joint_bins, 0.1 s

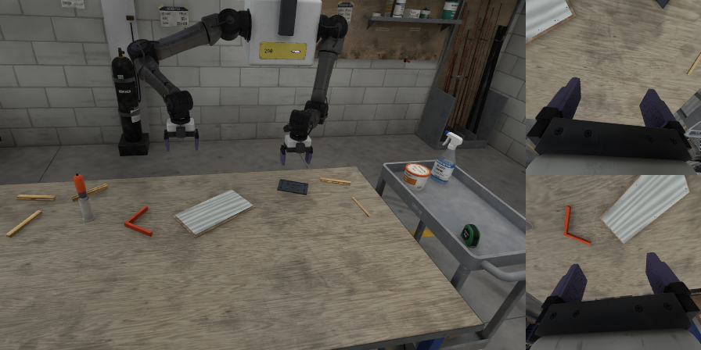R joints 29 72 -49 106 69 -77 31, 413 -446 351, 0 0 -100, 0 100 0, 94. L joints 18 -10 -29 90 1 -110 31, 449 -5 289, 0 0 -100, 0 100 0, 94. Torso joints 622. Base. Camera 1577 -407 969, -82 20 -54, 19 98 6

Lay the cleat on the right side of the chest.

128 128 128 128 128 128 128 255 126 130 129 129 129 129 127 255 128 128 128 128
